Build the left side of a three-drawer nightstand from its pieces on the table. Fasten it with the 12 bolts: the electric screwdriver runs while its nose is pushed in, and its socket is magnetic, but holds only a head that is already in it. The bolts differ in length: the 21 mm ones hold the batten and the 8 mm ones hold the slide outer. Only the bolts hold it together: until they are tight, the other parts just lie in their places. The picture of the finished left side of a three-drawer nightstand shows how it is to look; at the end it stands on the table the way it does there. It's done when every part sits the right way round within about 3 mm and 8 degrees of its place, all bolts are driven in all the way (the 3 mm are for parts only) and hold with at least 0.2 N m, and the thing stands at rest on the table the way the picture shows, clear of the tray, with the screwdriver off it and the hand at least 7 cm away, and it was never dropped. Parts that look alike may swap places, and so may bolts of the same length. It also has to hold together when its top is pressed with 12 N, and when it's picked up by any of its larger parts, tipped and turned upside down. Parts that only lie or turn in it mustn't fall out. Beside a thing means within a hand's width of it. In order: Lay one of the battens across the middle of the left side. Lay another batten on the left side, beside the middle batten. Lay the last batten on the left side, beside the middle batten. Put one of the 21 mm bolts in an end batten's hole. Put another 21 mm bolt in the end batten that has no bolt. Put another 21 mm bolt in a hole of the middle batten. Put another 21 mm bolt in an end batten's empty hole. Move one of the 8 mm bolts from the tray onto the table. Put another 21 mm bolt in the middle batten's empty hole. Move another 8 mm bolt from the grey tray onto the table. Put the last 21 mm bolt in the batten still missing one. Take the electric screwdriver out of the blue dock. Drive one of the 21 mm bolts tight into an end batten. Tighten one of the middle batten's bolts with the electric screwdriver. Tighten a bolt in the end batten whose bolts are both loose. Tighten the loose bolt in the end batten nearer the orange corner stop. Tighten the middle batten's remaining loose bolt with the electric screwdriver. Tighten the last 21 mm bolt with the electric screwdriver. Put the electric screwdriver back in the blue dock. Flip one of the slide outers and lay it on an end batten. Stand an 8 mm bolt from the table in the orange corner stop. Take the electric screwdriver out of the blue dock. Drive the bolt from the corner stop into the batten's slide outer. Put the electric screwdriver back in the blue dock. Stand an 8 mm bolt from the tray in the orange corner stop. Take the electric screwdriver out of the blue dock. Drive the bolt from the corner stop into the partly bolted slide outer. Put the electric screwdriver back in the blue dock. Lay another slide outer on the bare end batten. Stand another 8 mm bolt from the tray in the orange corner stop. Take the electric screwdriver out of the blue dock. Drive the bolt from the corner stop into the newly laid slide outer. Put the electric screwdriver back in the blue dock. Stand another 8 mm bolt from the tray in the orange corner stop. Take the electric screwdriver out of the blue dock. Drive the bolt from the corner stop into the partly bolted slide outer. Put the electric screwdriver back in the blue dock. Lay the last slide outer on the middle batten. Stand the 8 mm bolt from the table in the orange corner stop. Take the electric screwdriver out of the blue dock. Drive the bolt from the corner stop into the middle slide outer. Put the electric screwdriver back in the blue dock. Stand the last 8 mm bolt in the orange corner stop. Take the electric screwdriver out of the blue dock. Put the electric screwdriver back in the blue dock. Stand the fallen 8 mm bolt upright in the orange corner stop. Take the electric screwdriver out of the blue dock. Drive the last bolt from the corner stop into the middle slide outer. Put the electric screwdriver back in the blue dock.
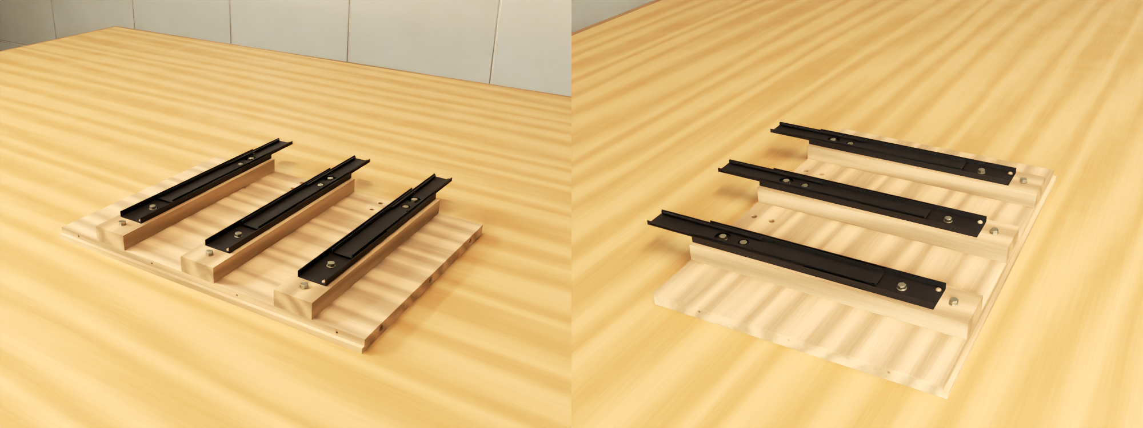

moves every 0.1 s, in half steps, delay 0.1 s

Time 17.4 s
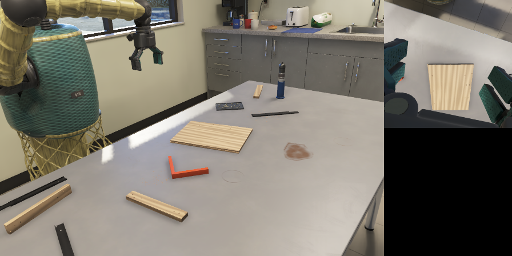C525 R447578581500600500567500574112e379505483

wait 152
R500500502 B498500504
R504500512500498500500 B495500515
R506500529500494500500 B490500530
R511500545500490500500 B485499544
R510498553498488500500 B480499556
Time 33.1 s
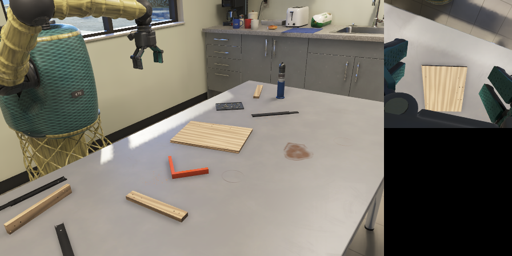C525 R447578595500600501560499580112e391506494

R505498550498488500500 B477499563
R500500540500492498500 B476498569
R500500530502494498500 B475498572
R499500518 B475498569
R498498502 B477499564
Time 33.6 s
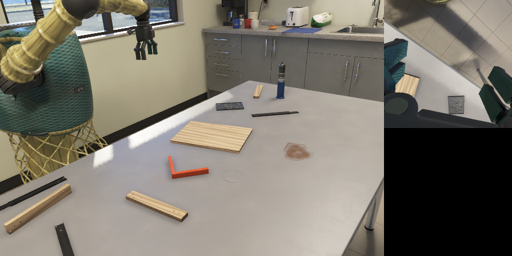C525 R439578640500600500533500595112e409506524

R500498488500502500500 B479499556
R506500475500504500500 B483499547
R508500469500506500500 B488499534
R512500458500510500500 B493500519
R515500447500512500500
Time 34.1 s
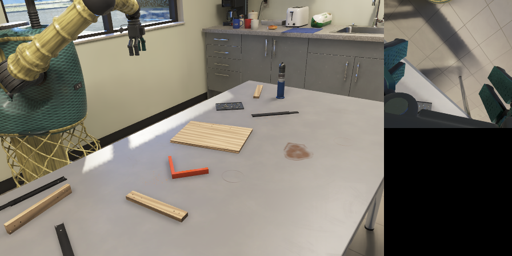C525 R424578665501600500516500599112e417505545

R513500450502512502500
R509500464500508502500
R504500483500504500500
hold
R500500498
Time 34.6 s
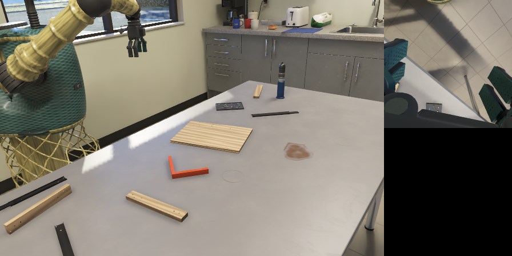C525 R426578655500600501523499597112e414506536

hold
hold
hold
hold
hold
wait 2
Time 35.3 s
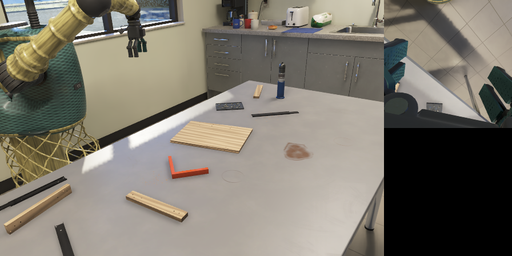C525 R426578655500600501523499597112e414506536

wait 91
R501498496500504500500
R502496488500510500500
R504492475500516500500
R507488465500524500483
R509486448500532500500
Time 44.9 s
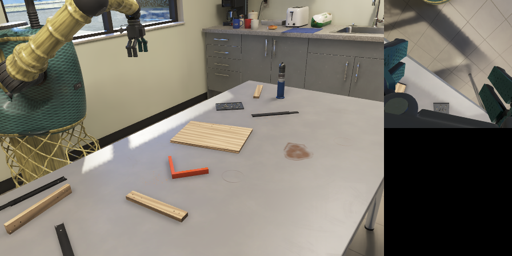C525 R427577651500600501533499595112e413505533

R513488434500538500483
R515490419500544500500
R517492407500548500496
R520492402500548500500
R524494400498548500496
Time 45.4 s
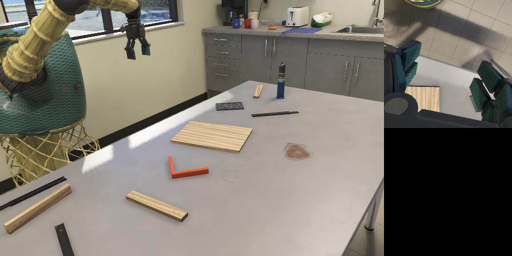C525 R432574627501600501571499571086e399501511

R526498399498546500500
R526500399498544500496
R524502398498542500500
R525502395498542500497
R525502395500542500500
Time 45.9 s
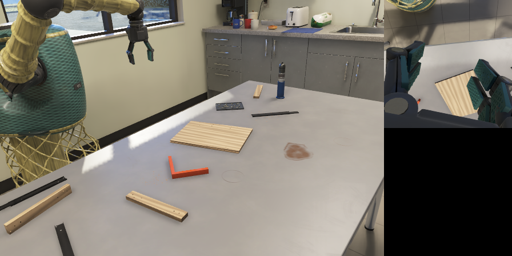C525 R438574601501600501592499539074e388502495

R524500398500542500496
R520504398498540500500
R520510398498540500496
R522510402498540500500
R522508402498540500497
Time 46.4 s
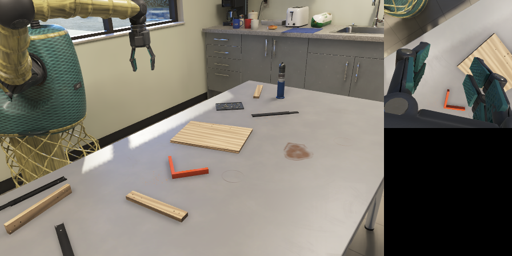C525 R445576570500600501600500496065e370507475

R520506402498540500500
R518506400498538500496
R520510398498538498500
R522516400498540498500
R522518400498540500500
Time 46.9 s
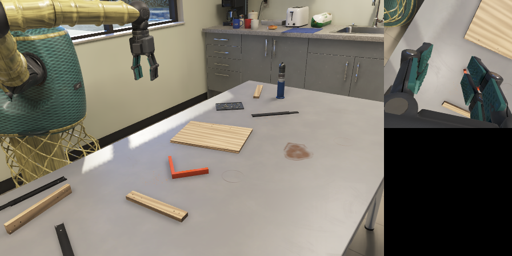C525 R450578545501600501593500463056e360511467

R522518398498540500496
R520516398498540500500
R518516400498538500500e472528476
R520518400498538500500
R522520400498540498500
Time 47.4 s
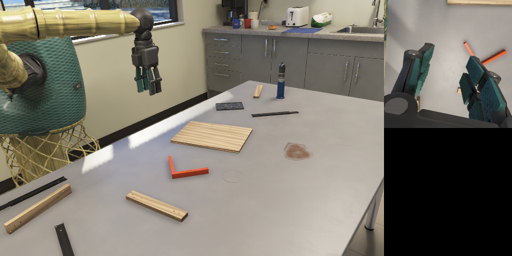C525 R456584513500600501570501428052e349520458

R522522398498540498500
R519524396498538500500
R522526398498538500500
R524528404498540498500
R523532406498540498500
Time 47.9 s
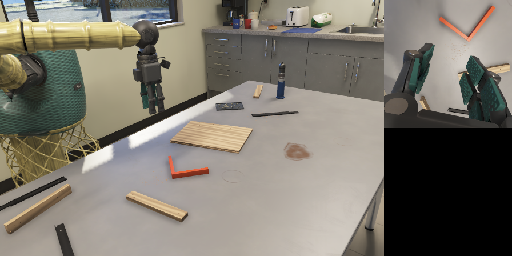C525 R462591485500600500538500407052e346525454

R519536406498540500500
R521542406498540500500
R523546408498540498500
R522548412498538498500
R516554415498538498500
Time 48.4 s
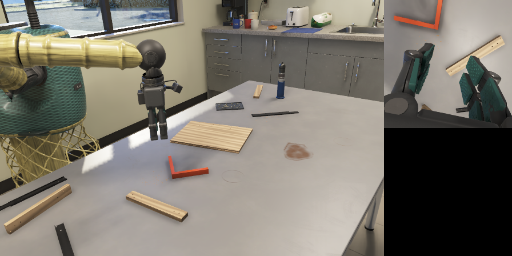C525 R467602461500600500504500400052e347530452

R517558419498538498500
R517564423498538500500
R518568431498536500500
R518574441498536498500
R515574451498532498500
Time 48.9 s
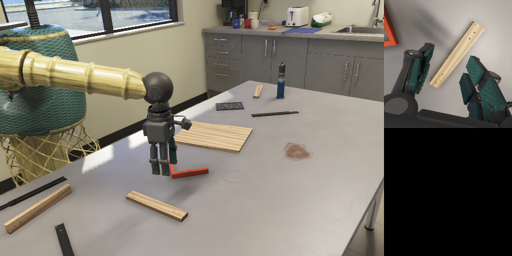C525 R472622438499600500464500407052e355539452

R510572460498528498500
R510564470498522498500
R507554479500516498500
R504540485500512498500
R503528492498508498500
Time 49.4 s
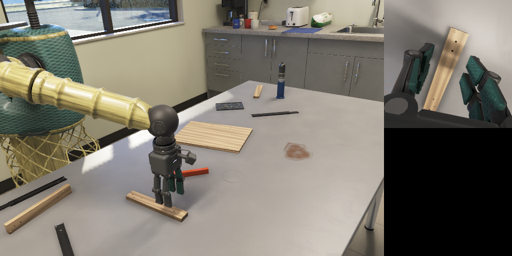C525 R473638429500600501447500415052e360546452

R502514498
R500504502500502500500
hold
hold
hold
hold
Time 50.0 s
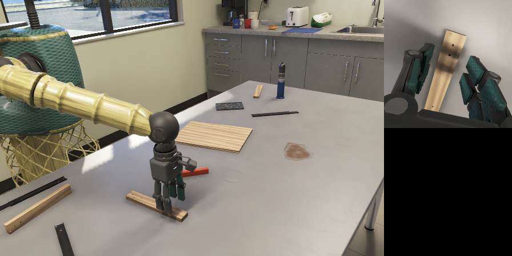C525 R474641429500600500445500417052e361547453

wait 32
R500500502
R500502502
R498504502
R496506503
R496508503
R496508503
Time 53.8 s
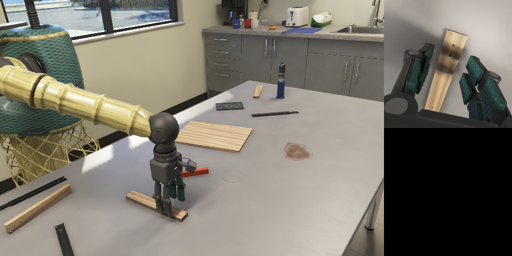C525 R473642429500600500445500417052e361547452

R498508502
R498508500
R498510500
R498510502
R500508502
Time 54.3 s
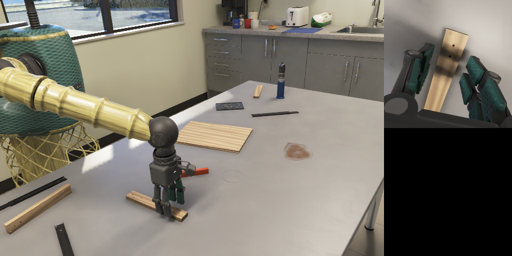C525 R473645429500600500445500417052e361548452

R501508504
R501510504
R500510502
R500508500
R498506500
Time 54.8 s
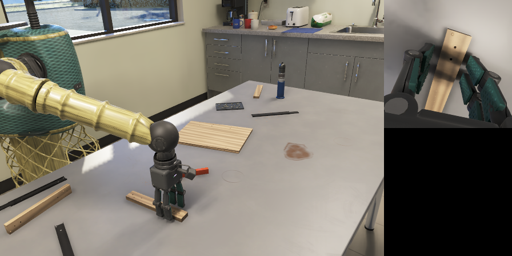C525 R473648429500600500445500417052e362549452

R498506502
R500508502
R502508502
R500506500
R500498500
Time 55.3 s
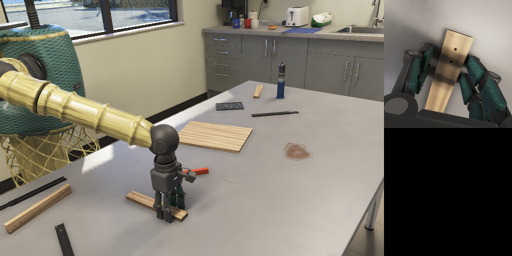C525 R473650429500600500445500417053e362550452

hold
hold
hold
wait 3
R498498502500500500496
hold
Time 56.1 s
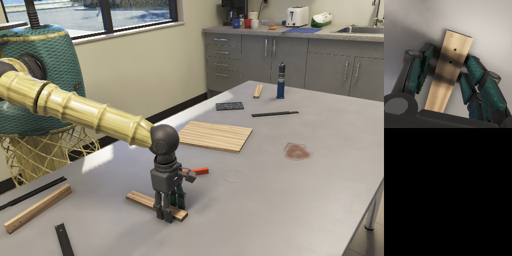C525 R473650429500600500445500417052e362550452

R498496500
R498496500498500500460
R500496502498500500460
R500498502500500500467
R500498502
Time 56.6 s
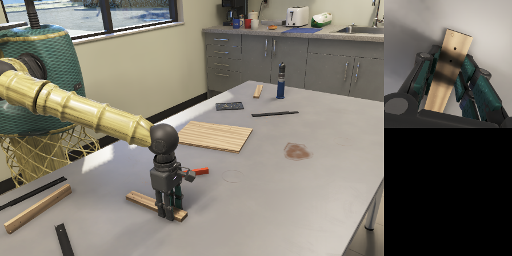C525 R473649429500600499445500417033e362550452

hold
hold
hold
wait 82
R500494502
R501488504
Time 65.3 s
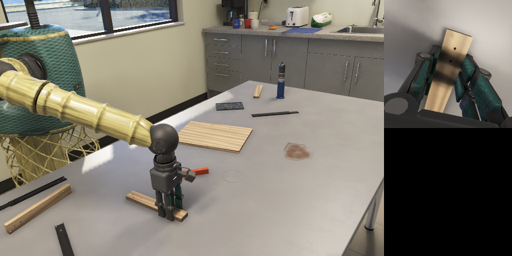C525 R473649429500600500445500417033e362550452

R501480510500496500500
R505472518500490500500
R511468531500484500500
R517468546500480500500
R521468560500476500500
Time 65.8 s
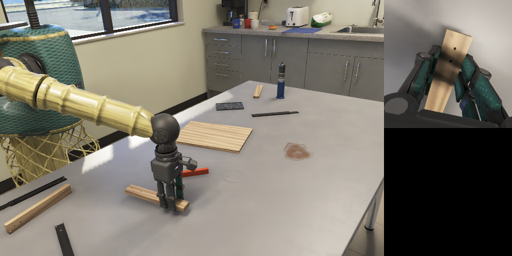C525 R475642436500600500454500411033e361546453

R522466570500470502500
R526470581500468502500
R533478590500468500500
R536484594500468500500
R536490594502468500500
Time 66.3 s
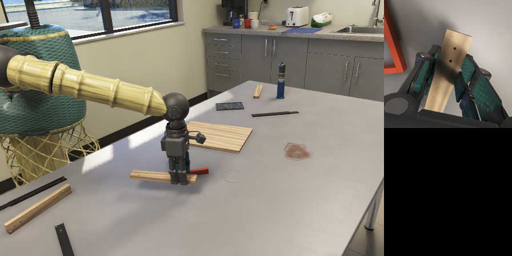C525 R483636458500600499483499401033e368541457

R534494596502468500500
R535492600500468500500
R535492602500470500500
R534492598502470500500
R534494596502470500500
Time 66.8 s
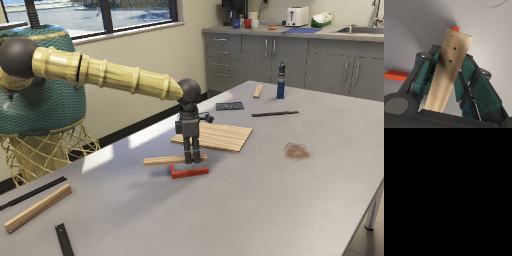C525 R491634483500600500510500400033e377539464

R534496596500470500500
R534496596500470500500
R532498594500470500500
R530502593500470500500
R532502592502470500500
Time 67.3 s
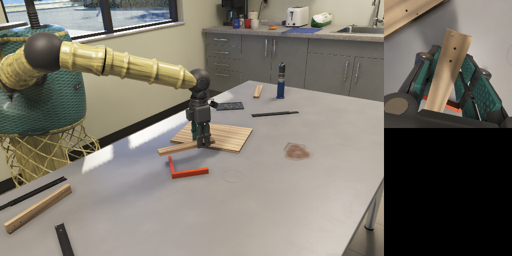C525 R501634512500600500541500409033e393538476

R536500592502470500500
R536500596500470500500
R534500598500470500500
R534500596500470498500
R532504594500468498500
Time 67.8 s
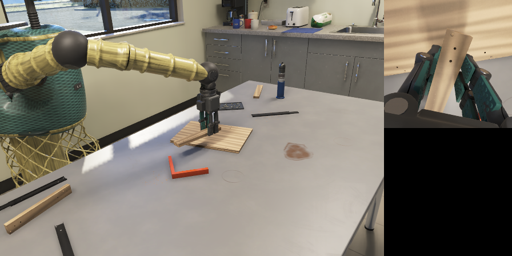C525 R510634535500600500563500423033e404539487

R530512595500466500500
R529514587502466500500
R523518577502468500500
R521518562500474498500
R520516552500478498500
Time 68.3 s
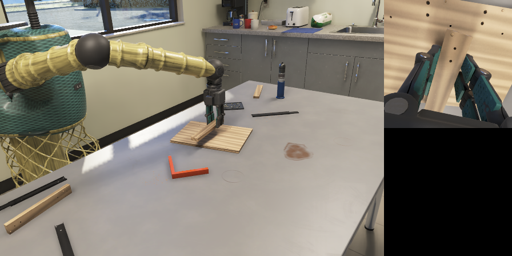C525 R518638559500600501584500446033e416544502

R514514538500482500500
R508510527500486500500
R504504514500492498500
hold
hold
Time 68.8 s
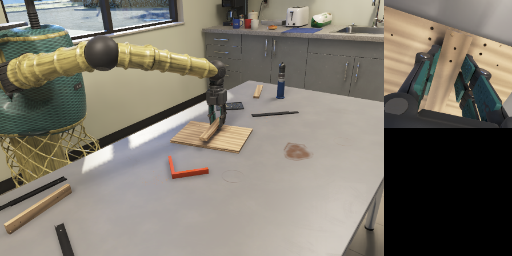C525 R521641567501600500590499457033e421547508

R500500500
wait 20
R498502500
R498504500
R500506500
R500508502
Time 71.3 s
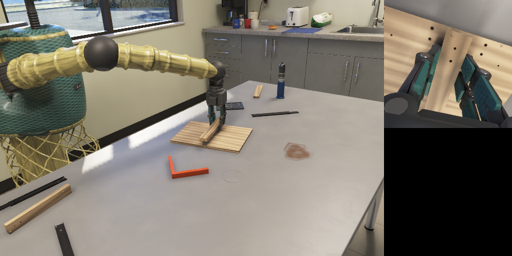C525 R520642566501600500590499457033e421548508

R500510502
R500510500
R500508500498498502500
R500506502
R500506502500500500500
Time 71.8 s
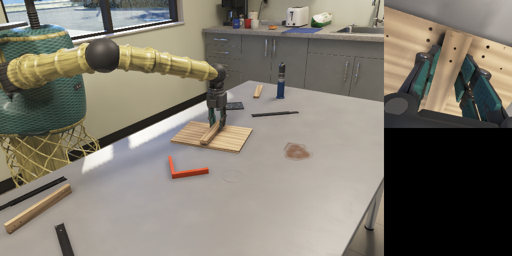C525 R521644567500600500591500458033e422549509

R500506500
R500504500
R500504500
R500504500
R498504500
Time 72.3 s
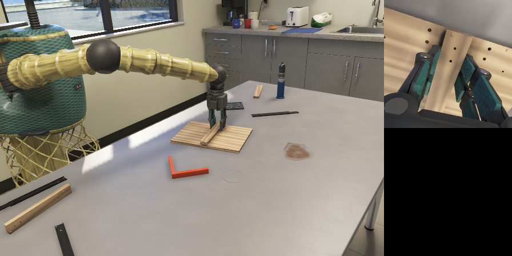C525 R521646567500600500591500458033e422550509

R498506500
R498506500
R498506500
R500498500
hold
R498498500
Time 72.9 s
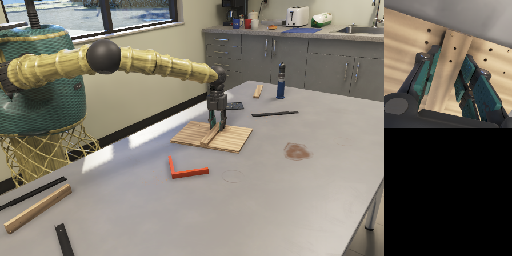C525 R521647567500600500591500458033e422550509

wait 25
R500500500
hold
R500502502
hold
hold
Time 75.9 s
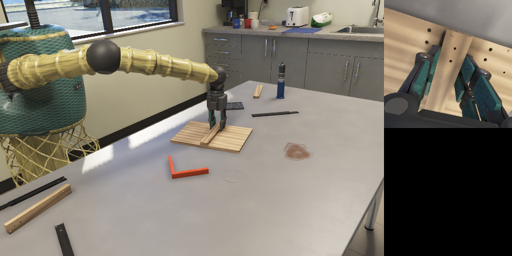C525 R521647567500600500591500458033e422551509

R500500500
R502502500
hold
R500504500
hold
R500500500
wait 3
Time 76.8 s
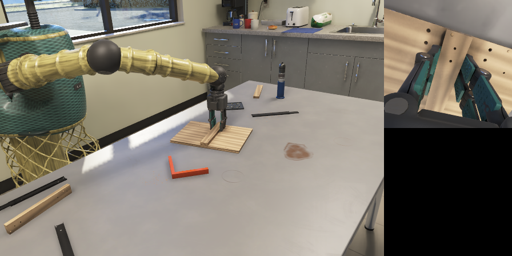C525 R521647567500600500590500457033e422551509

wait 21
R500500500500500500517
hold
R498500500
hold
hold
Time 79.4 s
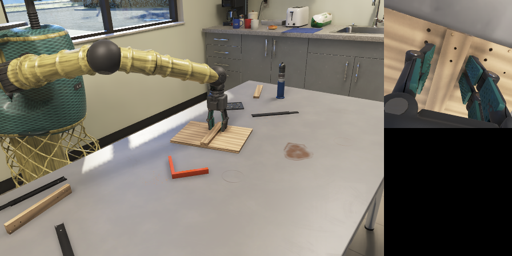C525 R521647567500600500590500457050e422551509

hold
hold
hold
hold
R500500502
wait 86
R498494500
R498488498
R491478493
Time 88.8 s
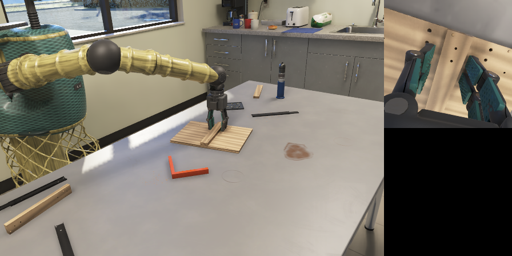C525 R520646567500600500590500457050e422550509

R482472488
R471468480500502500500
R460468472
R448466461
R437466457500502500500
